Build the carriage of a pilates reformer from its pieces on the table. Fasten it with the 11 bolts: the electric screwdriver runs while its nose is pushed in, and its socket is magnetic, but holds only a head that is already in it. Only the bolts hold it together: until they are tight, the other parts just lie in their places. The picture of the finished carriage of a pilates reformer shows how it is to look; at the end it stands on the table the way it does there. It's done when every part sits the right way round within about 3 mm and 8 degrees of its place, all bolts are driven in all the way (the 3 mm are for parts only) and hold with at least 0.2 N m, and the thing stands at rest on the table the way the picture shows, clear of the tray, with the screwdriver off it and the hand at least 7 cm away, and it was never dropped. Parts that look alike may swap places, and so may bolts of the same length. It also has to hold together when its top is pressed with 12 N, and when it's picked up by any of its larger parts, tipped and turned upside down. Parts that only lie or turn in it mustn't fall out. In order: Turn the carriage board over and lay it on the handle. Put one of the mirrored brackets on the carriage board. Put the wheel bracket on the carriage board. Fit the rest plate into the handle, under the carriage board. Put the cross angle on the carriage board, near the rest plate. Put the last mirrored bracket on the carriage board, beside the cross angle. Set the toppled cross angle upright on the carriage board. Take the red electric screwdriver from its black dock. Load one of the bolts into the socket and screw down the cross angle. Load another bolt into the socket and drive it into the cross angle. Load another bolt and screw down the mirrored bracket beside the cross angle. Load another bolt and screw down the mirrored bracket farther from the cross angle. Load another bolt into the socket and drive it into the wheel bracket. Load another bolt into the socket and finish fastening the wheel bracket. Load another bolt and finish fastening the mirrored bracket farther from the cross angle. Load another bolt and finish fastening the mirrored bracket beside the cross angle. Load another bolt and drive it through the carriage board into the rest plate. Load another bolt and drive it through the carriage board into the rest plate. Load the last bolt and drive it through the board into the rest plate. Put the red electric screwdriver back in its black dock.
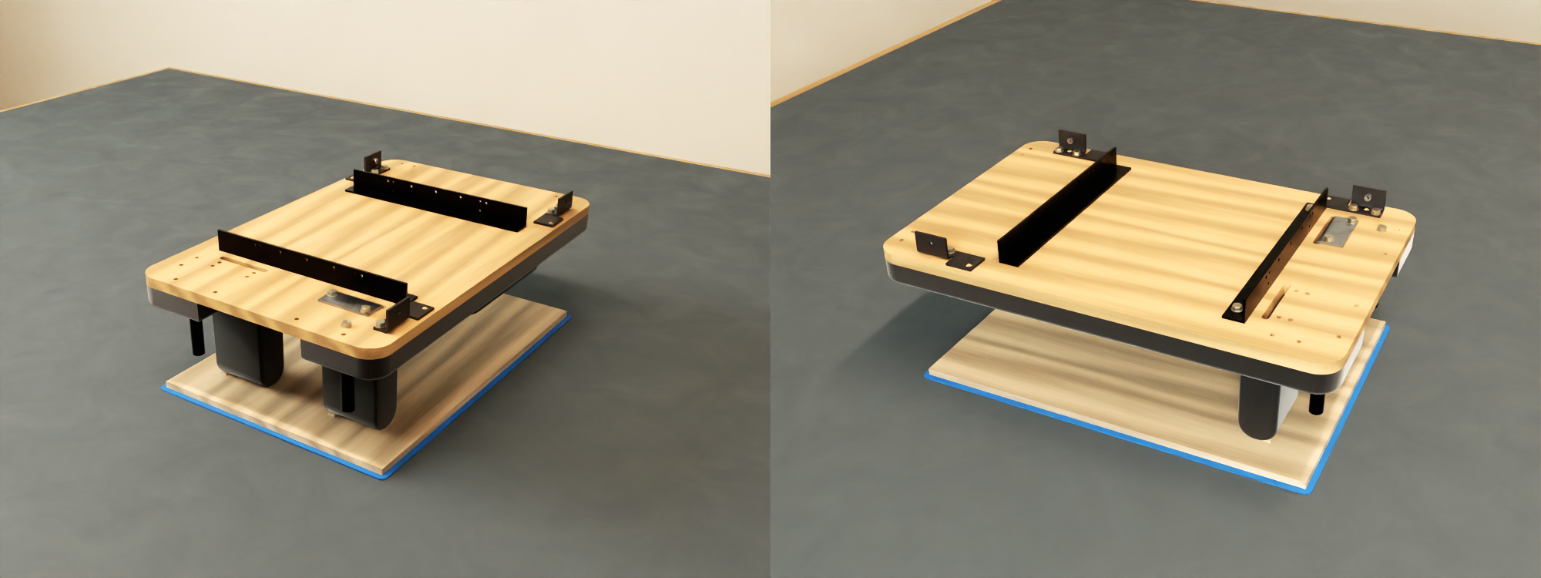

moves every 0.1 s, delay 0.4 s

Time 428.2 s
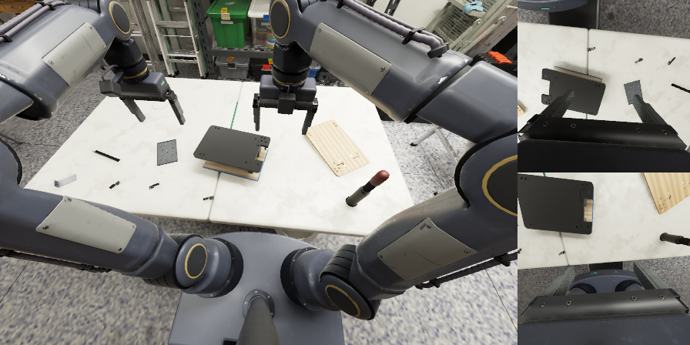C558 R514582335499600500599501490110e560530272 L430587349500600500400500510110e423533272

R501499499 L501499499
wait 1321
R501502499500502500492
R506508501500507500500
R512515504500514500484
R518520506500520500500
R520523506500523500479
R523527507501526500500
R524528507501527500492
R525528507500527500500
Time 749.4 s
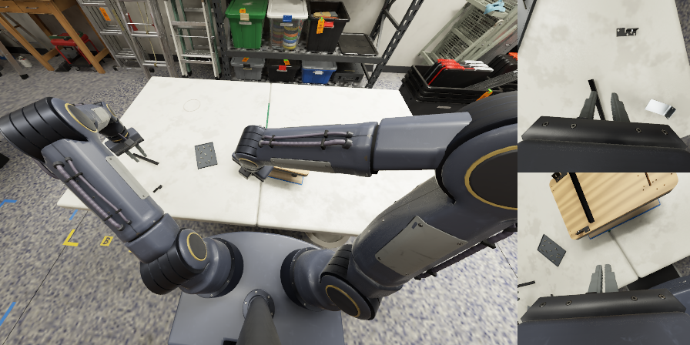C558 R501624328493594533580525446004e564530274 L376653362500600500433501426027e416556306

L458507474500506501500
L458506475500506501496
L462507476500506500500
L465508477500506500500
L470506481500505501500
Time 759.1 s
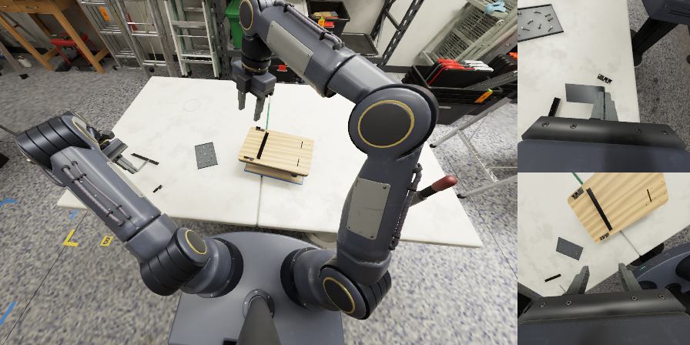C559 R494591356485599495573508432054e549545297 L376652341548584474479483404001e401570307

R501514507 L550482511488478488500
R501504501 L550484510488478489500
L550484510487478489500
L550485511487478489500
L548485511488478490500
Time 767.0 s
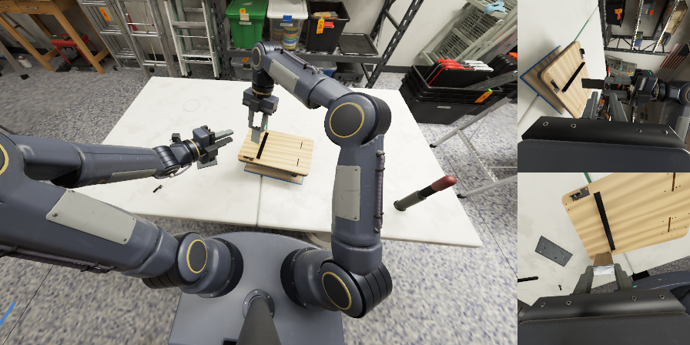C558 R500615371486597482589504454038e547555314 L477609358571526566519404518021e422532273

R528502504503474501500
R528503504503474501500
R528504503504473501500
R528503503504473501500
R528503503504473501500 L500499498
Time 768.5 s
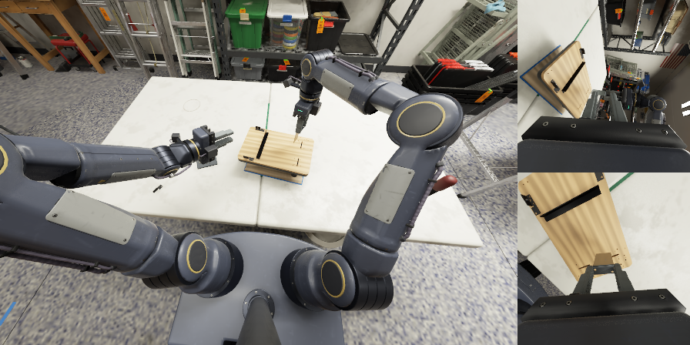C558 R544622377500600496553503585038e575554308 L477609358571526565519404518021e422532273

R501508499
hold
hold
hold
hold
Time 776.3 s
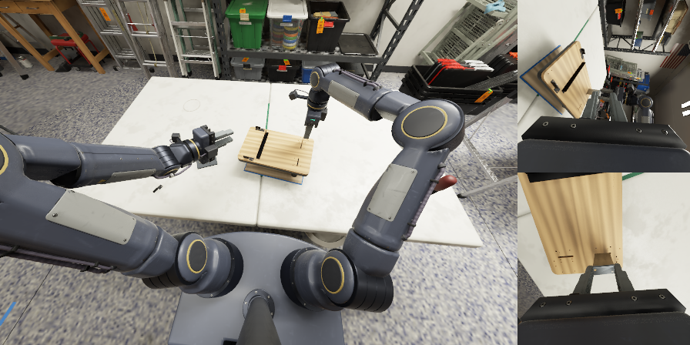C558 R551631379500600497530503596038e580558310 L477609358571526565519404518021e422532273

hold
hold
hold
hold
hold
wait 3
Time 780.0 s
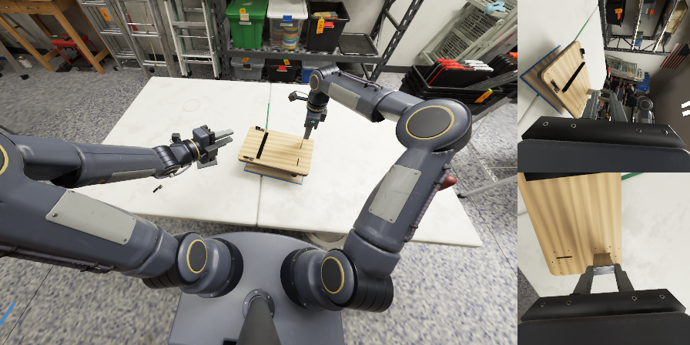C558 R551631379501600501530499596038e580556308 L477609358571526565519404518021e422532273

hold
hold
R500499499
hold
hold
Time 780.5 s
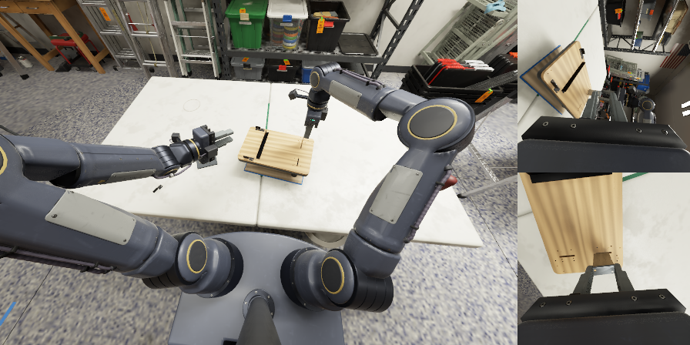C558 R551629378501600500530500596038e580555307 L477609358571526565519404518021e422532273

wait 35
R500502499501499499500
R500506499502497498500
R500507499502497498500
R501506499
R501504500499499501500
R501505501497500501500
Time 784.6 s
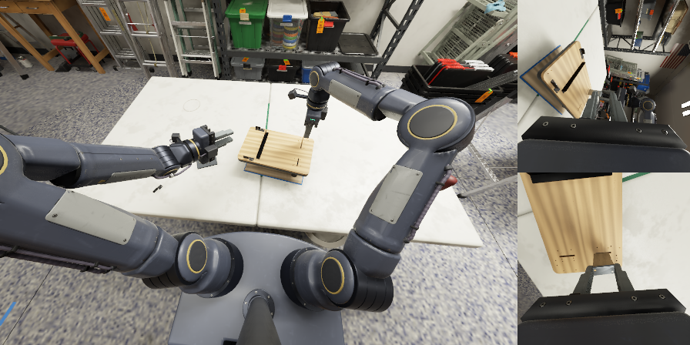C558 R551629378502600501528499596038e580555307 L477609358571526565519404518021e422532273

R501506501496500501500
R502507500
R502508500
R500508499
R500508499
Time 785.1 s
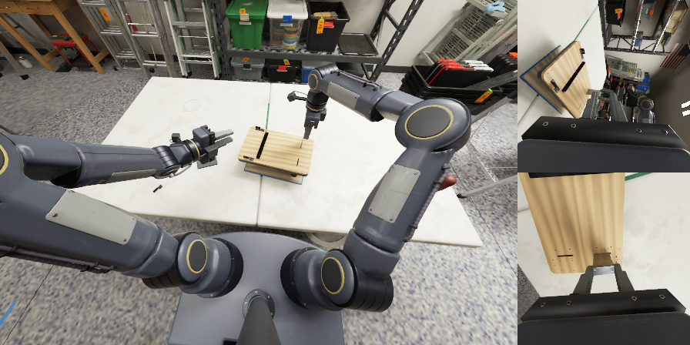C558 R551631379502600499526500596038e580556309 L477609358571526566519404518021e422532273

R501508499
hold
R500508500
hold
R500509500501500500500
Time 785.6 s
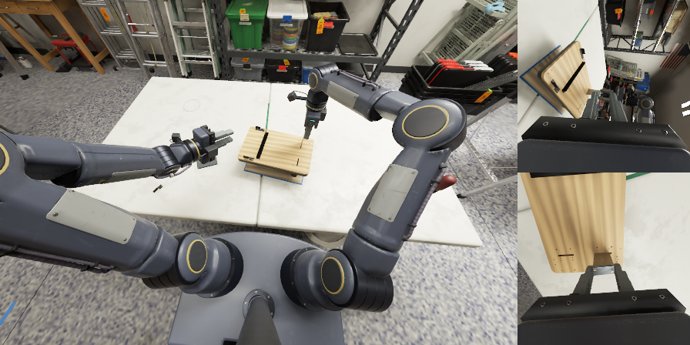C558 R551631379502600498526501597038e579557310 L477609358571526566519404518021e422532274

R500510499503500500500
R501510499504500499500
R501510499
R501510500
R501511501
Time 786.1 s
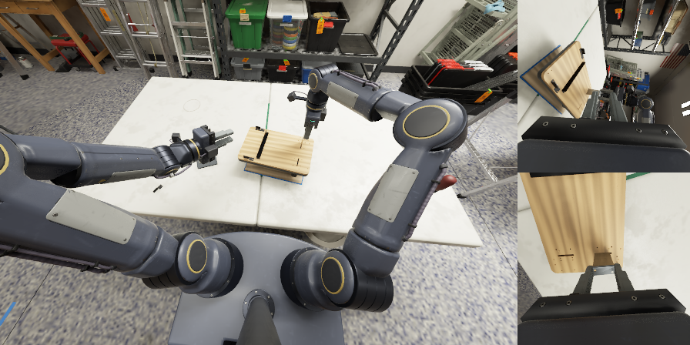C558 R551631379502600499526500597038e579557310 L477609358571526566519404518021e422532274

hold
hold
hold
hold
hold
hold
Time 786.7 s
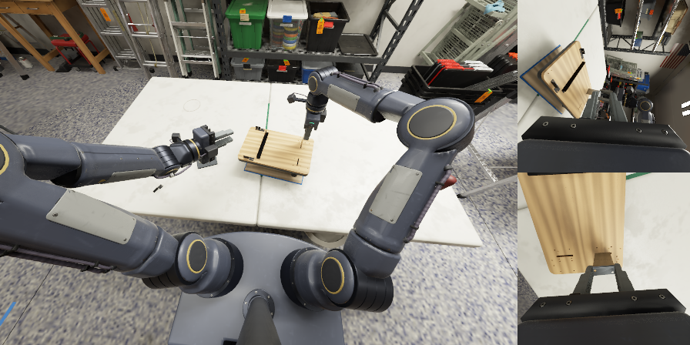C558 R551631379503600502526497597038e580555308 L477609358571526566519404518021e422532274

hold
hold
hold
hold
hold
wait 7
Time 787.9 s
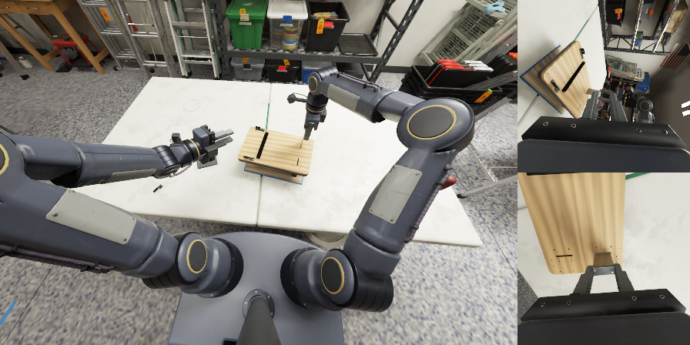C558 R551631379503600502526497597038e580555308 L477609358571526566519404518021e422532274

hold
R500508500
R500505500
R500501499
R500497499
R500494499
R499492498
R499493498
hold
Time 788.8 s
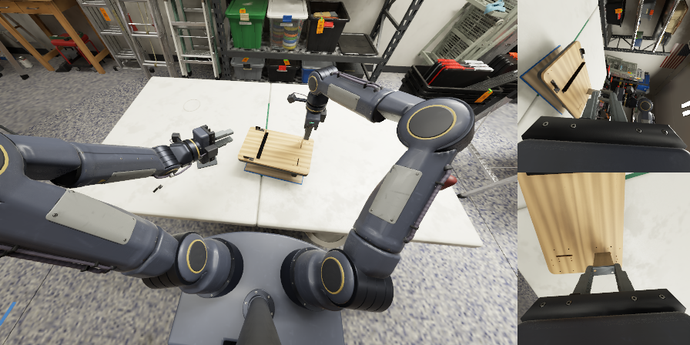C558 R551631379503600502526497597038e580555308 L477609358571526565519404518021e422532273

hold
hold
hold
hold
hold
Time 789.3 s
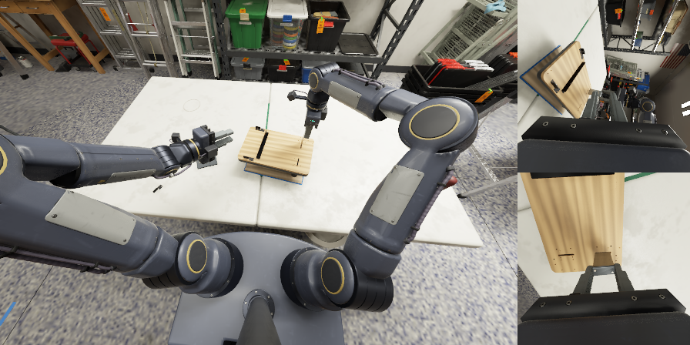C558 R551629378503600502526497597038e580554307 L477609358571526565519404518021e422532273

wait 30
R501500499
R501503499500502498500
R501506499500503497500
R500507499
R500507499
R501504500498500500500
R501502501496500501500
R500501501
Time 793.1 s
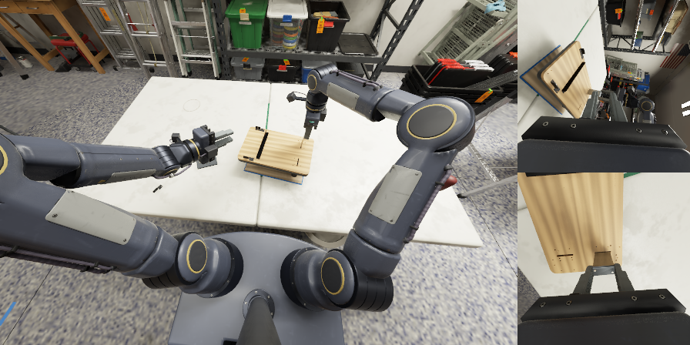C558 R551630378505600502528497596038e579555307 L477609358571526565519404518021e422532273

R501501500499500500500
hold
hold
R501500499
R502500499
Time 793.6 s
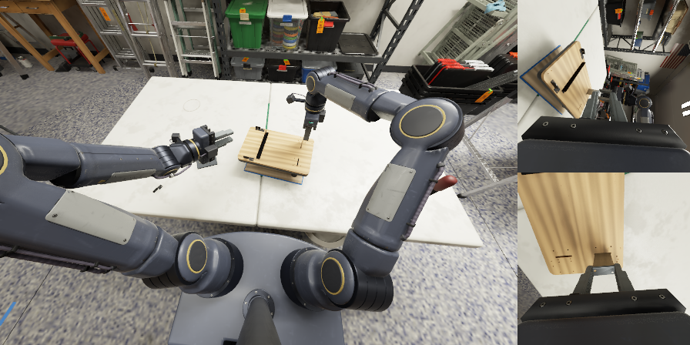C558 R551633379505600498528501596038e578557310 L477609358571526565519404518021e422532273

R501500499
R500500499
R499501499501500499500
R500501499502500499500
R500501498503500499500e505499498
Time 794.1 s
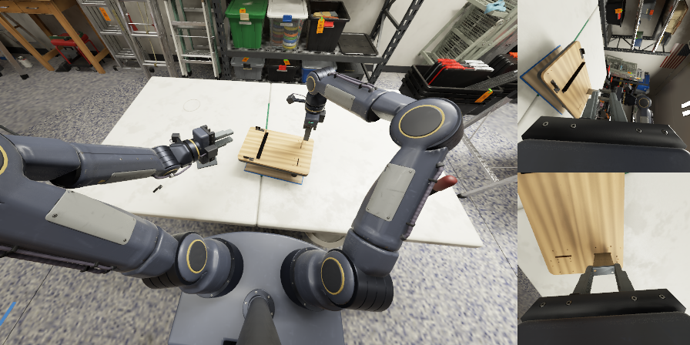C558 R552633379504600498528501596038e578557310 L477609358571526565519404518021e422532273

R500500497503500500500
R500500497502500500500
R500501498
hold
hold
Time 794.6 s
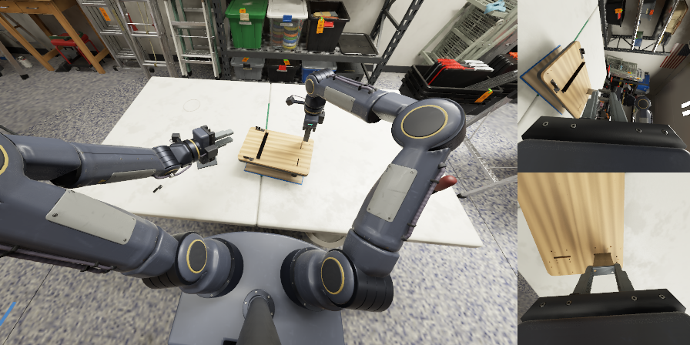C558 R551634379506600500528499596038e579557309 L477609358571526565519404518021e422532273

hold
hold
hold
hold
hold
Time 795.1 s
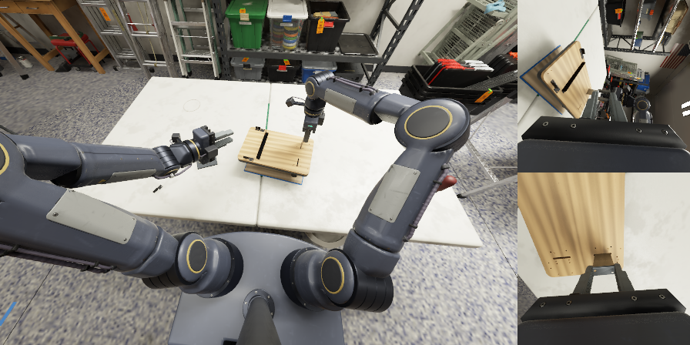C558 R551635378506600502528497596038e580557308 L477609358571526565519404518021e422532273

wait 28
R500502499
R500505499
R500509499
R500511499
R500513499
R500514499
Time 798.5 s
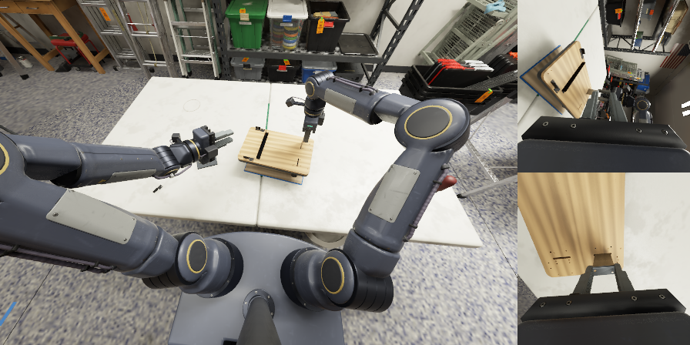C558 R551635378506600502528497596038e580557309 L477609358571526565519404518021e422532273

R500512499
R500510499
R500509499
R500509499
R500508499
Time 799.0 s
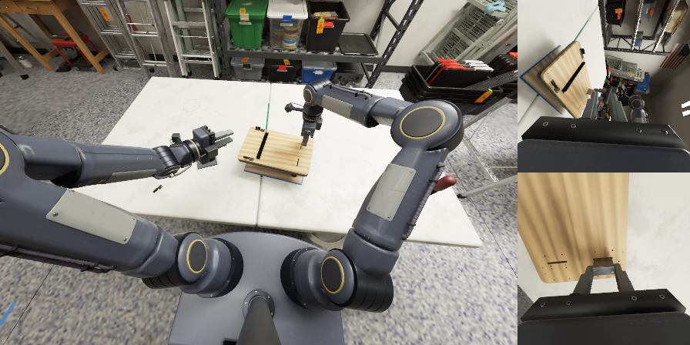C558 R551641378506600502528497596038e580559310 L477609358571526565519404518021e422532273

R500505499
R501502499
hold
hold
hold
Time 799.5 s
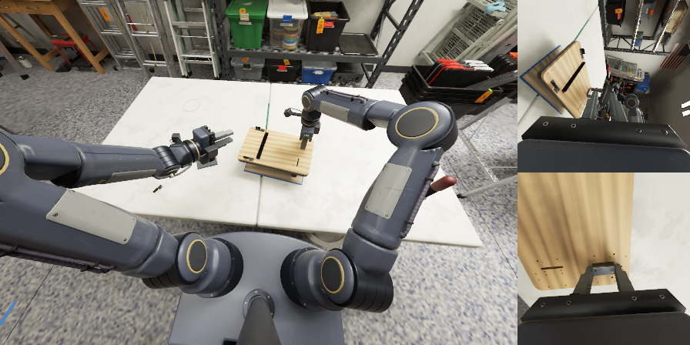C558 R551647378506600501528497596038e580561312 L477609358571526565519404518021e422532273

hold
R500499499501500500514
R500499499501500500507
hold
hold
hold
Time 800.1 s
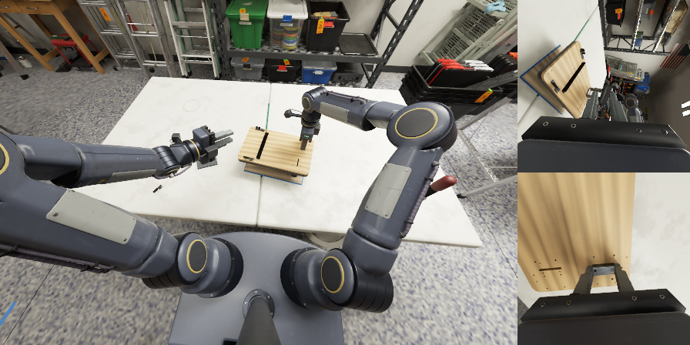C558 R551648378506600501528497596038e580561312 L477609358571526565519404518021e422532273

hold
R500497499500500500510
R500491499
R500484498500500500521
R500479498
R500477499500500500522
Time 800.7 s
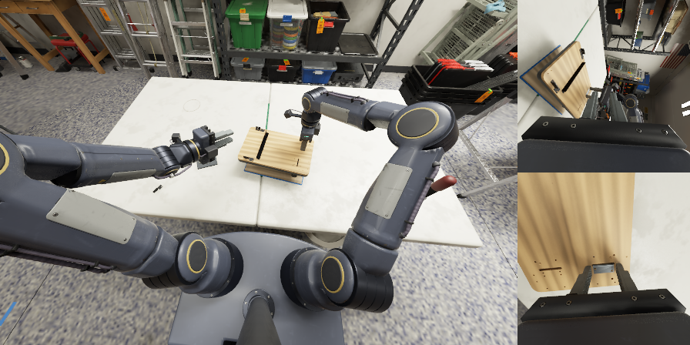C558 R551648378506600502528496596045e580560312 L477609358571526565519404518021e422532273

R500480500
R500486500
hold
R500497499
hold
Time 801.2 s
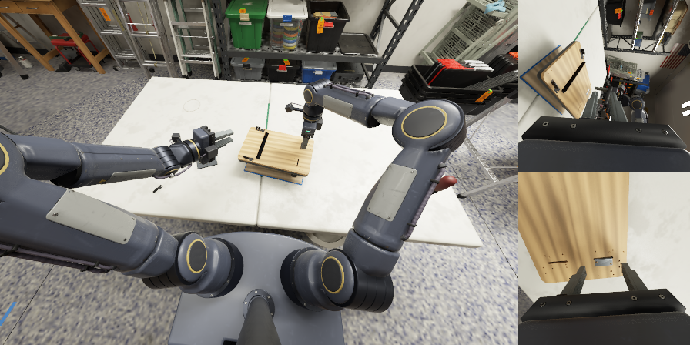C558 R551641378506600502529496596066e580557309 L477609358571526565519404518021e422532273

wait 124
L499500500501501501500
L492503501503506504500
L484507502505511507500
L476511502507516510500
L471513502508519512500
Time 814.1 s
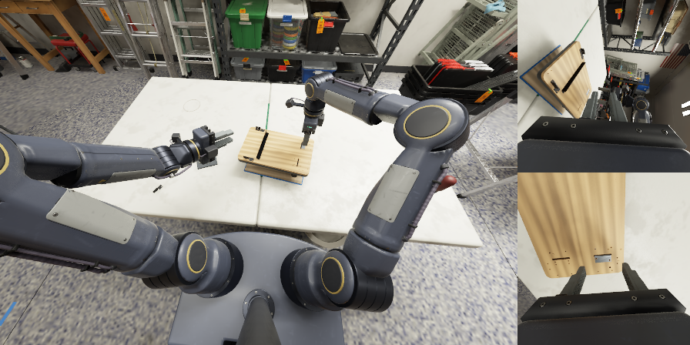C558 R551636378506600502528497596067e580556309 L477609358571526565519404518021e422532273

L469516502509520513500
L468517502509521514500
L467518502509521514500
L467517501509521514500
L466517500509521514500
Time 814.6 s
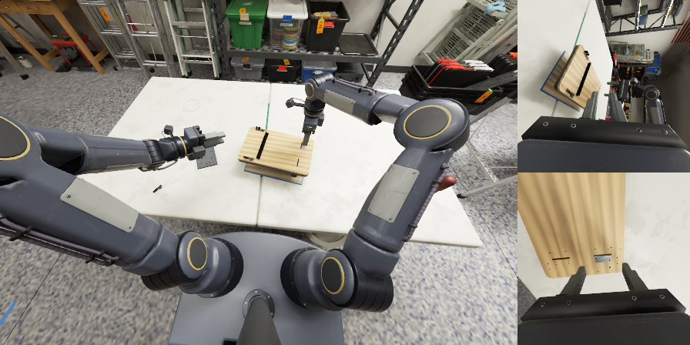C558 R551636378506600502528496596067e580556309 L468614360580531552535406502021e420534280

L465517501509521514500
L465517502509521513500
L466517502509521513500
L466518503510521514500
L466518504510521514500
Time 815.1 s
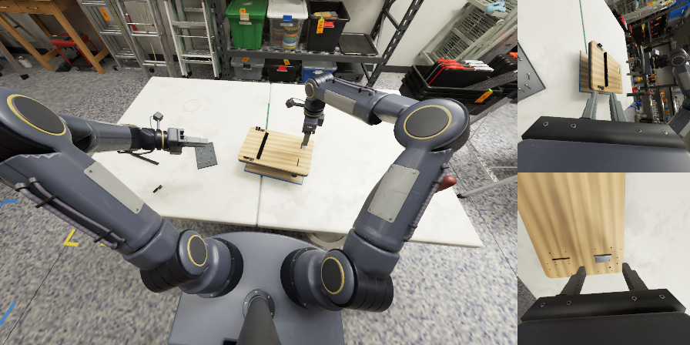C558 R547641379506600502527496596067e577561309 L445628359585546527552420471021e414545292

L465518504509521514500
L465516503509521514500
L463516503509521514500
L462517504510521514500
L463517505509521514500
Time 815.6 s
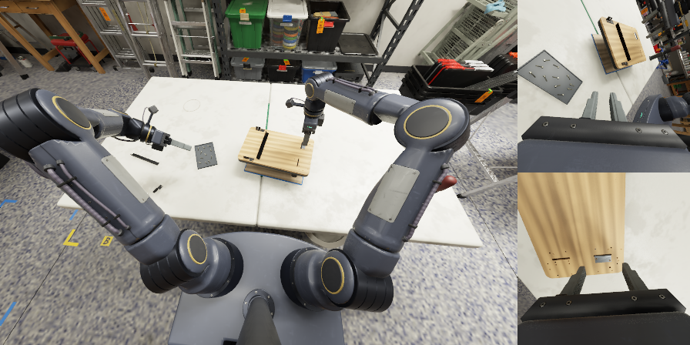C558 R547641379506600502527496596067e577561309 L429637361578562506553439441021e410553303

L463517505509521514500
L462517505510521514500
L462517505510521514500
L461517505509521514500
L461517505509521514504
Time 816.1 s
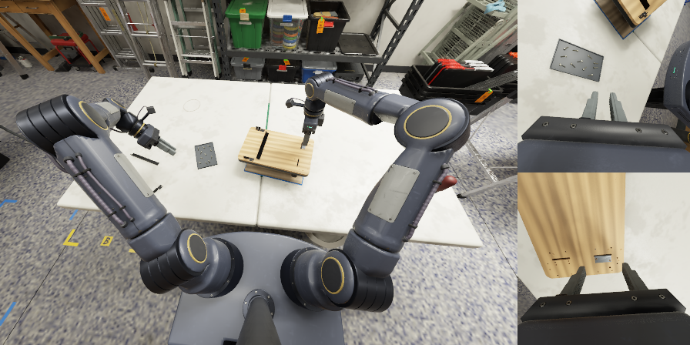C558 R547641378506600502527496596067e577561309 L407647364557581490534465412021e408561311

L461517506510521514500
L461516508510521514500
L463516508509521514497
L466514507509519513500
L471511506508516512500
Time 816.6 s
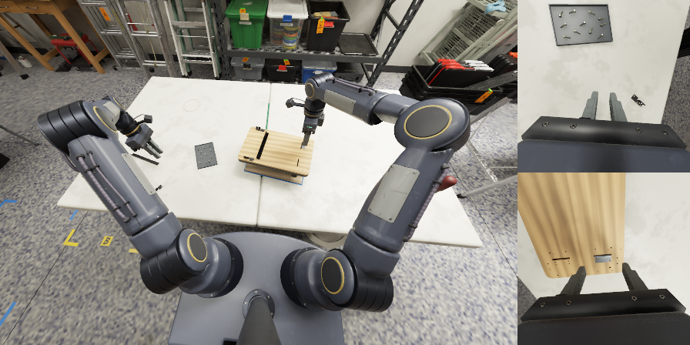C558 R547641378506600502527496596067e577561309 L386657367530594487502486401021e407567315

L477508504506513509500
L489504502503507505500
hold
hold
hold
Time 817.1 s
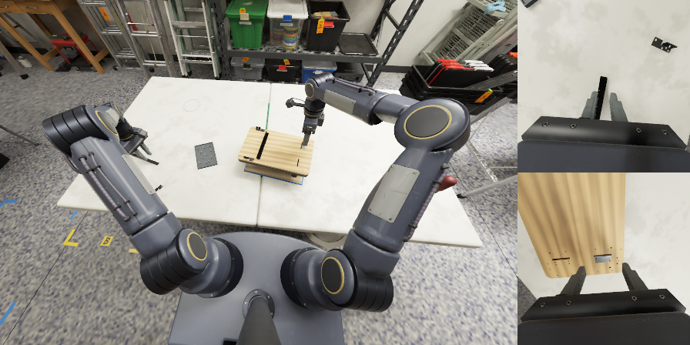C558 R547641378506600502527496596067e577561309 L366665371504600497468499405022e404570316

hold
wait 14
L500501499501500500500
L500507499
L500513499
L500517499
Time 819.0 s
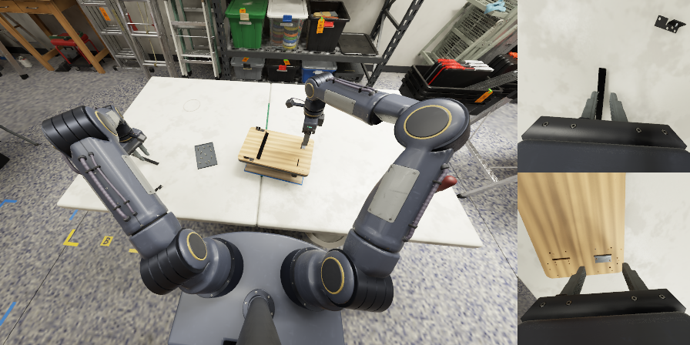C558 R547641378506600502527496596067e577561309 L363666372500600500462499407022e404570316

L499515498
L500511498
L501507498
hold
L501499499
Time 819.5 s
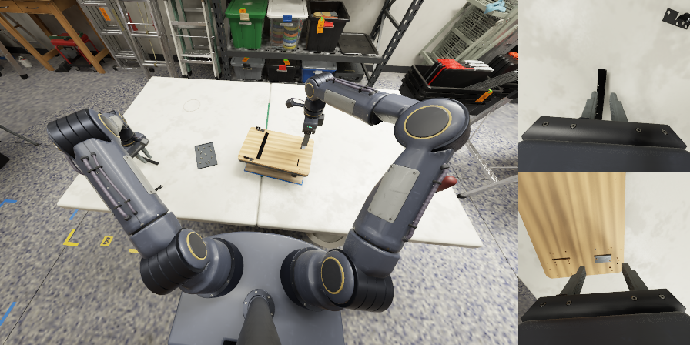C558 R547641378506600502527497596067e577561309 L363673372500600500462500407022e403573317

L501499499500500500478
hold
hold
hold
hold
hold
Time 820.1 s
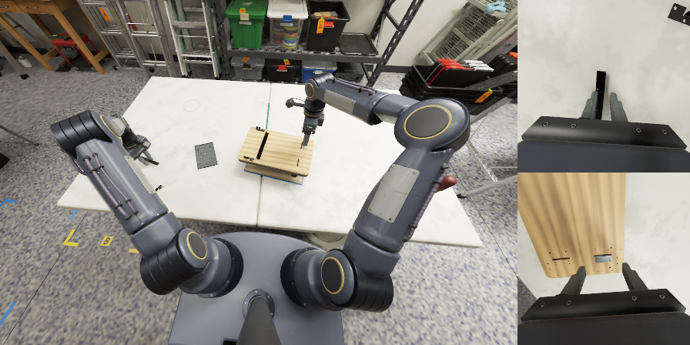C558 R547641378506600502527496596067e577561309 L363676371500600500462500407022e402575317

hold
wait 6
R499499498500502501495 L501496500
R493497497499508503500 L502489500
R485495495498514506489 L506481499501502499500
R478493493497519509500 L515478498501506497500
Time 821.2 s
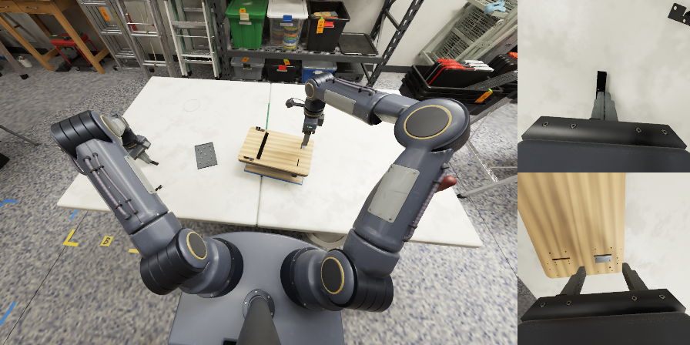C558 R547641378506600502527496596067e577561309 L363676371500600500462500407000e402575317

R474491491497523510494 L525478497502509494500
R473490490496525511500 L534480497503513492500
R472490489496525511495 L541482497504516490500
R472490490496525512500 L547483497504518489500
R470490491496525512495 L550483496504519488500
